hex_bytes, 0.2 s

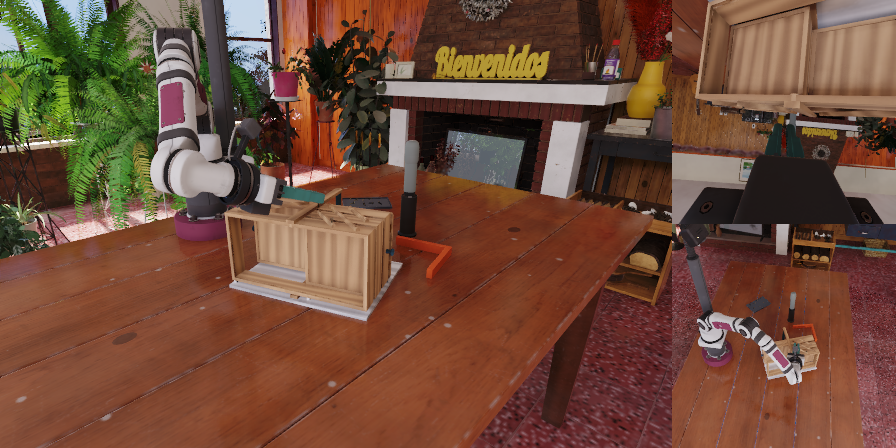R -40 207 668, 68 35 65, -69 0 72, 6. Camera 395, 0 36 93, 100 1 0

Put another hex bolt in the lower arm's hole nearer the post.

82980283B800800800FF8
